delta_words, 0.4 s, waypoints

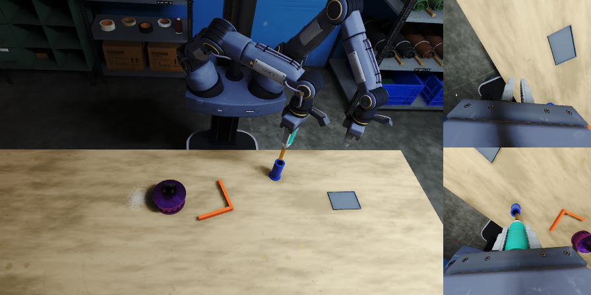R 293 741 672, 1 100 -1, -66 0 -75, 35. L 557 835 749, 0 100 0, -45 0 -90, 14. Base. Camera 987, 6 77 63, 100 -8 0

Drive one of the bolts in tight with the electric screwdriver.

R left 155 up 25 near 48 tipaway 0 close 35 L right 0 B500500500
